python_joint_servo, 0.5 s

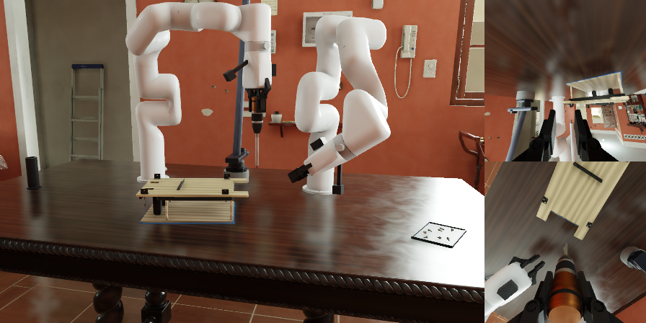R joints 16 18 55 86 -16 82 120, 321 143 324, 1 1 -100, -75 -66 -2, 34. L joints -57 5 37 141 38 78 27, 355 278 125, -27 -77 -58, 93 -36 4, 26. Camera 1505 369 386, -96 -22 -19, -22 97 1
right.servo_j([0.276, 0.320, 0.965, 1.508, -0.277, 1.439, 2.103])
right.gripper.move(0.034)
left.servo_j([-0.987, 0.088, 0.650, 2.456, 0.664, 1.367, 0.466])
left.gripper.move(0.026)

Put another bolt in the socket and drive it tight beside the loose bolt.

right.servo_j([0.019, -0.186, 0.910, 1.932, 0.142, 1.319, 1.736])
right.gripper.move(0.024)
left.servo_j([-1.020, 0.036, 0.556, 2.400, 0.434, 1.184, 0.318])
